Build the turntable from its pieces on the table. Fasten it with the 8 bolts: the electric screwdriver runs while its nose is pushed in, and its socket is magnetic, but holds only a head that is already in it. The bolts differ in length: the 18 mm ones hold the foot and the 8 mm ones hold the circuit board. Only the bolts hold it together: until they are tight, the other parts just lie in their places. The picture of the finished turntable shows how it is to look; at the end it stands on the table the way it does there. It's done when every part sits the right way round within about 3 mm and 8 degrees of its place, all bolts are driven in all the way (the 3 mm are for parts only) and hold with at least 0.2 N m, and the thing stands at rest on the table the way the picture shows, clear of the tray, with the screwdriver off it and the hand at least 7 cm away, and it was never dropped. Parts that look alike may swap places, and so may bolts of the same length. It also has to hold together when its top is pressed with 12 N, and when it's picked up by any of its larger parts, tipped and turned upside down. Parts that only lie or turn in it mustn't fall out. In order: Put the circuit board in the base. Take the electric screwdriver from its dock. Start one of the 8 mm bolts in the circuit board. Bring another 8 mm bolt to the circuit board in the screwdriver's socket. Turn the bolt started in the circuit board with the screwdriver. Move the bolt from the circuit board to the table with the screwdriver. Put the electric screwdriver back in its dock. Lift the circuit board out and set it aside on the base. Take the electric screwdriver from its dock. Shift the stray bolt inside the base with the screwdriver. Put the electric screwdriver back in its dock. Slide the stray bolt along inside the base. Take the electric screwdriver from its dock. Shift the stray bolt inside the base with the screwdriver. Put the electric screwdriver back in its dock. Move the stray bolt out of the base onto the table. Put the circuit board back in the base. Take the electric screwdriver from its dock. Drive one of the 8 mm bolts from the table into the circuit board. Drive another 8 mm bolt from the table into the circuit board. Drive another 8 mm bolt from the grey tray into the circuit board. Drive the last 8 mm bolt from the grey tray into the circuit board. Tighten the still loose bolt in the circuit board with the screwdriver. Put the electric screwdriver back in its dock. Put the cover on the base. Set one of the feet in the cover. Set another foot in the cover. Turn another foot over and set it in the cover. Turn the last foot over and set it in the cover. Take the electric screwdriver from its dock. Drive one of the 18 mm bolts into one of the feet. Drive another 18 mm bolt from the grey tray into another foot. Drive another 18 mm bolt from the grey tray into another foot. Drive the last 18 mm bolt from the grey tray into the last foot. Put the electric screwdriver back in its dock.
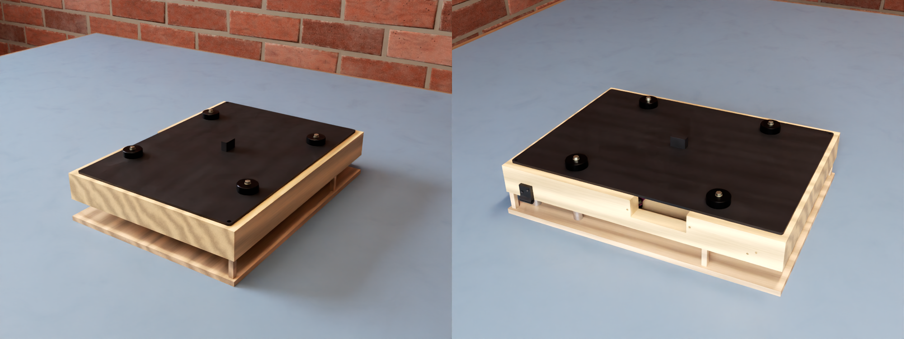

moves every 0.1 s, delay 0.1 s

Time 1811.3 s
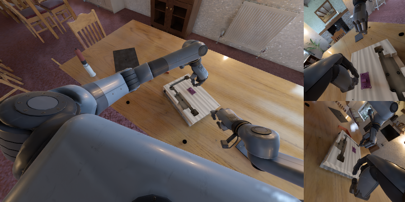C562 R584630289519598509482494598001t517534607i525559609m506544575r487540567e623529207 L567629347501600500417501556000t516462621i524451622m506456569r487460561e474585318 E521562

hold
Lm500500502
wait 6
L500501500
L501505500
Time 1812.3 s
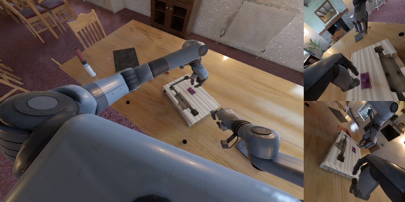C562 R584630289519598509482494598001t517534607i525559609m506544575r487540567e623529207 L567629347501600500417501556000t516466624i524442625m506456575r487460566e474585318 E521562

L501510499
L500516498
L500519499
L500517500
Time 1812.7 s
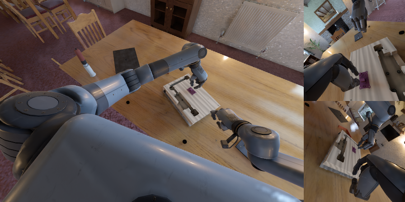C562 R584630289519598509482494598001t517534607i525559609m506544575r487540567e623529207 L567635347501600500417501556000t516466624i524442625m506456575r487460566e475587317 E521562

L499512500
L499508499
L500505499
L500504499
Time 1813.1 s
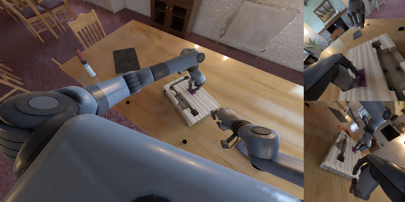C562 R584630289519598509482494598001t517534607i525559609m506544575r487540567e623528207 L567640347501600500417501556000t516466624i524442625m506456575r487460566e475588316 E521562

hold
hold
Li500502500
Li500505500
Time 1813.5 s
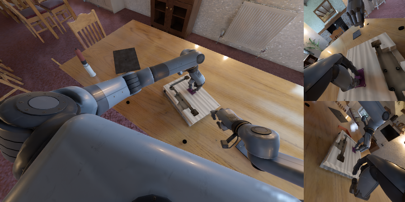C562 R584630289519598509482494598001t517534607i525559609m506544575r487540567e623529207 L567640347501600500417501556000t516465623i524442625m506456575r487460566e475588316 E521562

hold
Li499505500
Lt501498500i500502499
Lt501497499i500503498m500500498r500500498
